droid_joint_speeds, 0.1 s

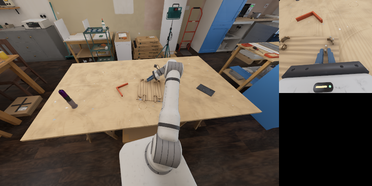R joints 27 63 62 49 80 54, 713 -147 40, 15 77 -62, 98 -20 -2, 13. Torso joints 405. Base. Head -14 48. Camera 0 130 675, 65 -17 -74, -25 -97 0

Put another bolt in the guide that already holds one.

[0.00, -0.06, 0.00, -0.01, 0.04, 0.04, 0.88, 0.000, 0.000, 0.000, 0.00, 0.00, 0.00]
